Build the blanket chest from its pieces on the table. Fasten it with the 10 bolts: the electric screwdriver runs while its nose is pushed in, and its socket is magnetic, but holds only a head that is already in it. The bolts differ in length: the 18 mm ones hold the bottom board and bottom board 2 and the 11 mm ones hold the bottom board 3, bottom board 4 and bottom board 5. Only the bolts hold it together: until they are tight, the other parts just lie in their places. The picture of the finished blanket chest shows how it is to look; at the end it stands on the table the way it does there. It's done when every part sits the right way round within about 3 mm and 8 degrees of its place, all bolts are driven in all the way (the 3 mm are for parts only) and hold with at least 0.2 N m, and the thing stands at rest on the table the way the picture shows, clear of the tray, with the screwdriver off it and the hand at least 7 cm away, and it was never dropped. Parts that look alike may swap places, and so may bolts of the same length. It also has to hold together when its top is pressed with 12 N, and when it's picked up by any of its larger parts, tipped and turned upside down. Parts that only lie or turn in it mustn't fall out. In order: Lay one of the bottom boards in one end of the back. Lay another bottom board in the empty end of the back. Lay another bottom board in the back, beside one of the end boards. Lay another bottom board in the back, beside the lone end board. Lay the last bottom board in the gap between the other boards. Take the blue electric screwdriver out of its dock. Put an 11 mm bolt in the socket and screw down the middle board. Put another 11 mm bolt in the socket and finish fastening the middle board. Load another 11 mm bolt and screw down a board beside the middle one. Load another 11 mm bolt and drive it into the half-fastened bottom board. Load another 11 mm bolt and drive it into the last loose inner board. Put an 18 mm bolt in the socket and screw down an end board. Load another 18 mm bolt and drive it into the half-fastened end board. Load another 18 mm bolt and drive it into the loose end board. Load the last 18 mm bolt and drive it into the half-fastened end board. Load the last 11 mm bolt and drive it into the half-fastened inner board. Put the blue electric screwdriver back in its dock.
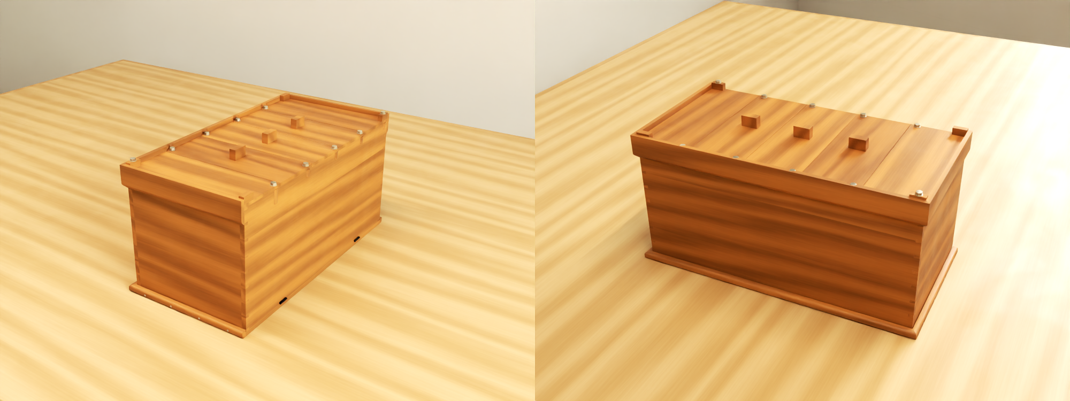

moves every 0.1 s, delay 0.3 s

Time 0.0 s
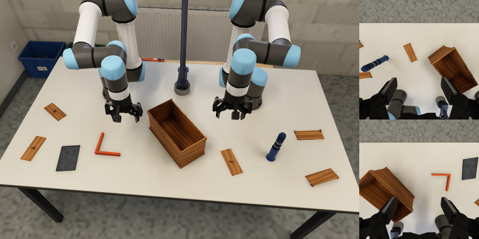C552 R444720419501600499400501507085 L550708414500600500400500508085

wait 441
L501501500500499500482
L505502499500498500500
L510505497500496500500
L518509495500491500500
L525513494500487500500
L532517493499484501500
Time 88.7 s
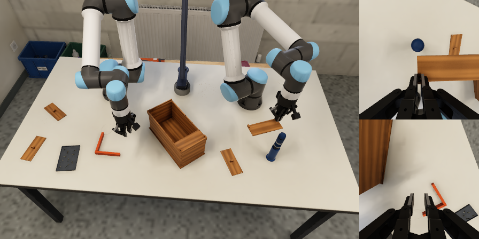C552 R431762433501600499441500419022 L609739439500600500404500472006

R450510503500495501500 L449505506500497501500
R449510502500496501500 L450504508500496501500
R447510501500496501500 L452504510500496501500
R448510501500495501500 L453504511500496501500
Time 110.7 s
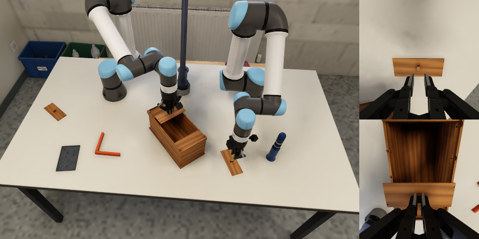C552 R488754462501600499418501442007 L568784417500600500531500405022

R500511499 L498521501
R500510500 L498523500
R500507500 L499519499
R499504500 L500513499
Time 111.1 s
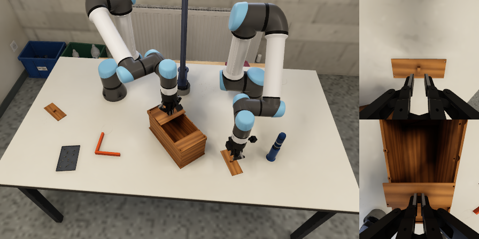C552 R488758461501600500418501442007 L568790417500600500531500405022

R499503501 L500510500
R499502501 L499507501
L499504501
R498500501 L500501500500500500478
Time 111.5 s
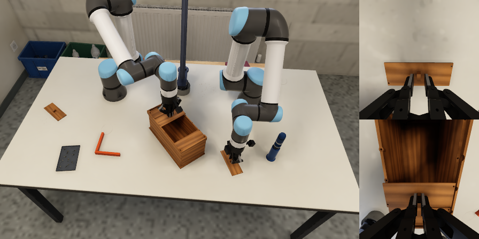C552 R488760461501600500418501442007 L567796417500600500531500405022

hold
R499501501 L500500500
R499501501500500501500
hold
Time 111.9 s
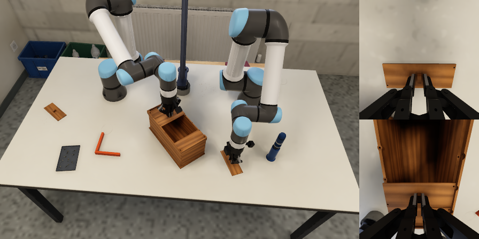C552 R488761462501600500418501442007 L567797417500600500531500405007

hold
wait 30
R500500500500500500514 L500498501
R500500500500500500509 L500493501
L497485502500502500500
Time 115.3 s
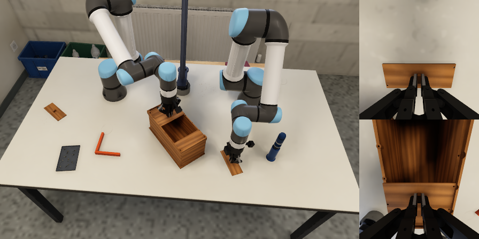C552 R487761462501600500418501442007 L567797417500600500531500405007

L491477504500505500500
R500497500 L484469505500509500500
R499493500 L478464506501514500500
R495489498500501500500 L473462508501517500500
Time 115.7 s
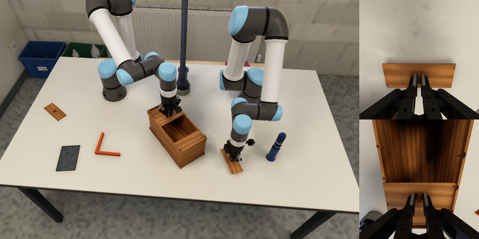C552 R487761462501600500418501442016 L565791418500600499527499404007

R485485495500503500500 L469462510501518500500
R473485490500506500500 L467464510501518500500
R462490485500508500500 L468464510500518500500
R455497483500509500500 L469465510500518501500
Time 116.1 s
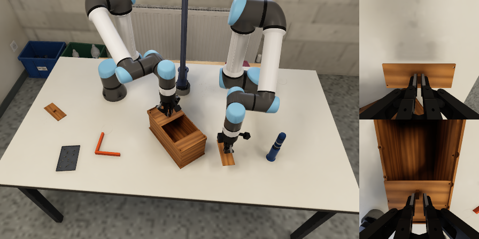C552 R484756461501600500417501444016 L554775422500600500504500400007

R453501484500509500500 L469467511501518501500
R452504486500509501506 L469472512501518500500
R451506488500510501500 L470480512501518500500
R450508491500510501500 L470488511501518501500
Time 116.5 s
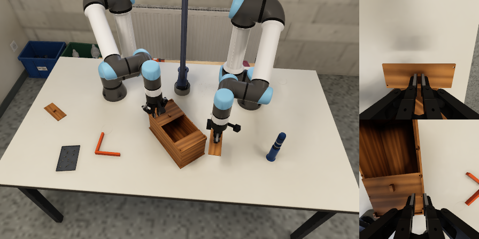C552 R466754454502600500411502455016 L540760426500600499477499403007

R450508494500510501500 L470495509501518501500
R451509496500510501500 L470499509500518500500
R451508497500510501500 L469500510500518500500
R451507499500510501500 L469500511500517501500
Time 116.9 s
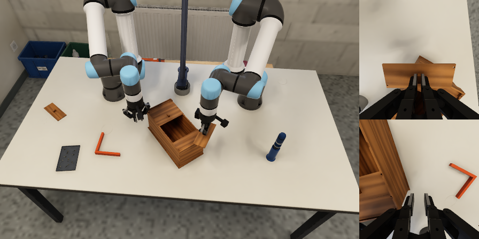C552 R444757450502600500405502469022 L527754431500600500451500413007

R451508500500510501500 L470500512500517501500
R451509501500510501500 L472499511500517501500
R451510504500511502500 L476499509500515500500
R451511505500511502500 L481501507500511500500
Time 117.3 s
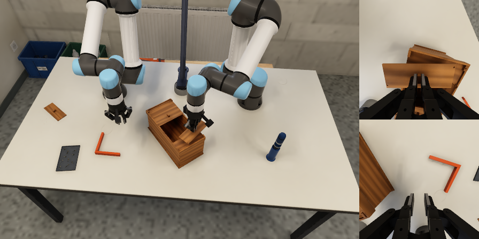C552 R423761449502600500401502484022 L514754436500600500430500429007

R451512506500510501500 L487501504500507501500
R452511509500510501500 L493501502500504501500
R450510513500511501500
R452509516500511501500 L500500500500500500500
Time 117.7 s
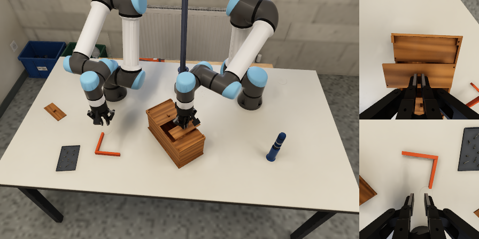C552 R401765451502600499400502500022 L505754439500600500418500442007

R454509517500511501500
R455510517500510502500
R454511517500510502500
R455511518501510501500
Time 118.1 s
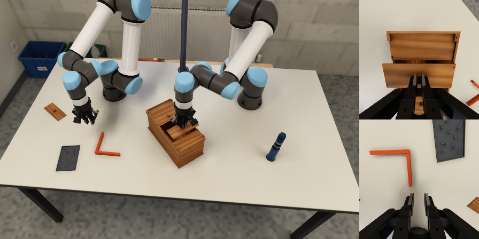C552 R380769457502600499401502516022 L505754439499600500418499443007

R456509520501510501500
R457508523501510501500
R458509526500510501500
R459511528500510501500
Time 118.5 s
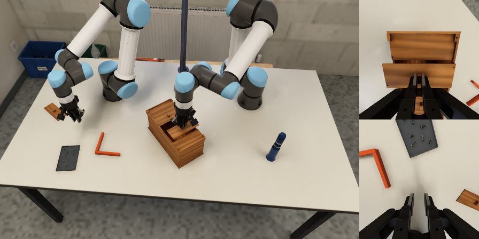C552 R361774465501600499405501531022 L505754439499600500418499443007

R459511529501510501500
R460511530501510501500
R461511531501509501500
R463511532501509501500
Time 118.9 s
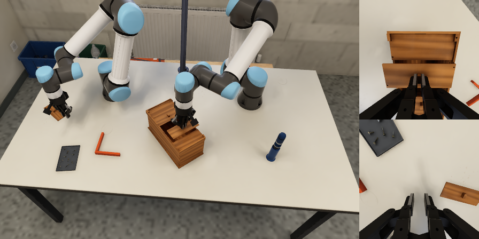C552 R342778476501600499411501545022 L505754439499600500418499443007

R464510533501509501500
R467508531500509501500
R470507528500508501500
R476505522501505501500
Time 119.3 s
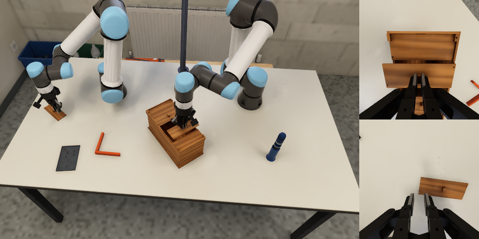C552 R326783490500600499418501557022 L505754439499600500418499443007

R484503515501503501500
R490501508501502501500
R496500503
hold
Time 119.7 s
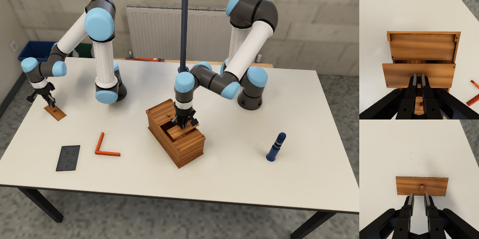C552 R315785500500600499423501564022 L505754439499600500418499443007

R500500500
hold
hold
hold
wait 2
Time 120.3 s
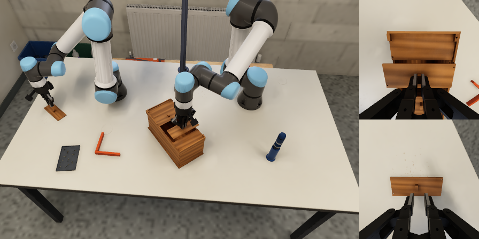C552 R314785501499600499423500564022 L505754439500600500418500443007

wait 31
R500501500 L499501500
R501504500 L498505500
R502509500 L497509500
R503516498500501500500 L497512500
R504521496 L497512501
R503519497 L498510501
R502515499 L499506500
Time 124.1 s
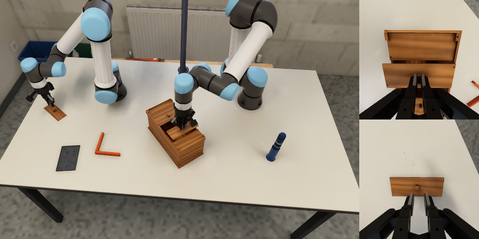C552 R315788501500600499423500564022 L504757439500600500418500443007

R501510500 L500504499
R500507500 L501502498
R499504500 L501501498
R499502501500500500478 L500500498
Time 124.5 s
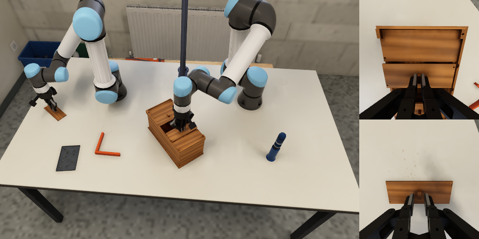C552 R316795500500600499424500565022 L503760439500600500418500443007

L500500498
hold
L500501499
hold
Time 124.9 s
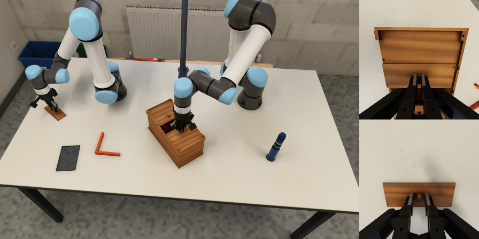C552 R316797500500600499424500565014 L503761438500600500418500443007

hold
L500500499
hold
hold
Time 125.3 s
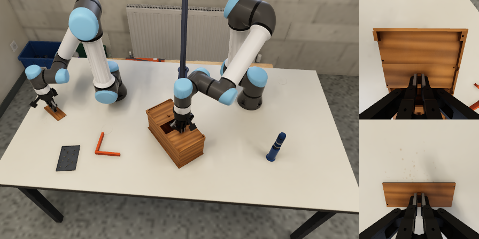C552 R315797500500600499424500565007 L503761438500600500418500443007

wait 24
L500500499500500500515
R500496500 L500500499500500500509
R501491499 L500500500
R507485494500498500500
R515482486500496500500
R525483477500494500500 L501497500
